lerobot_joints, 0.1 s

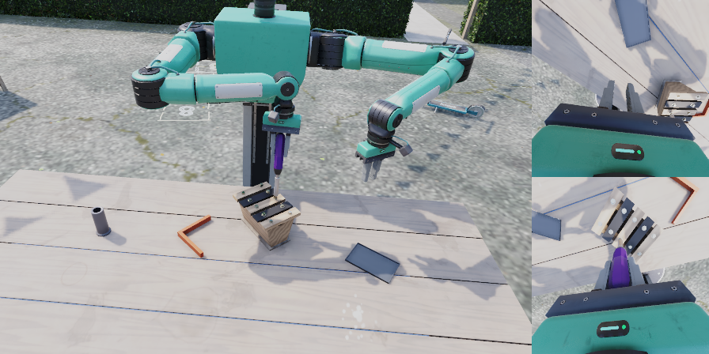R joints 88 6 -89 109 -99 94 107, 444 92 1053, 13 -1 -99, -9 -100 0, 29. L joints 103 71 -112 119 -91 79 -103, 481 372 1012, -1 0 -100, 50 -86 0, 22. Torso joints 704. Base. Camera 1412 95 1659, -81 -4 -59, -7 100 4
{"right_j1.pos": 88.2, "right_j2.pos": 6.4, "right_j3.pos": -88.8, "right_j4.pos": 108.5, "right_j5.pos": -99.0, "right_j6.pos": 93.6, "right_j7.pos": 106.7, "right_grip.pos": 26, "left_j1.pos": 103.4, "left_j2.pos": 71.2, "left_j3.pos": -112.3, "left_j4.pos": 118.8, "left_j5.pos": -90.9, "left_j6.pos": 79.5, "left_j7.pos": -103.0, "left_grip.pos": 20, "t1.pos": 704.5, "forward.pos": 0.0, "left.pos": 0.0, "turn_left.pos": 0.0}

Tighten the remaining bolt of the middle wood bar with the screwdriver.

{"right_j1.pos": 88.2, "right_j2.pos": 6.5, "right_j3.pos": -88.8, "right_j4.pos": 108.5, "right_j5.pos": -98.9, "right_j6.pos": 93.6, "right_j7.pos": 106.5, "right_grip.pos": 0, "left_j1.pos": 103.4, "left_j2.pos": 71.2, "left_j3.pos": -112.3, "left_j4.pos": 118.9, "left_j5.pos": -90.9, "left_j6.pos": 79.4, "left_j7.pos": -102.9, "left_grip.pos": 21, "t1.pos": 704.6, "forward.pos": 0.0, "left.pos": 0.0, "turn_left.pos": 0.0}
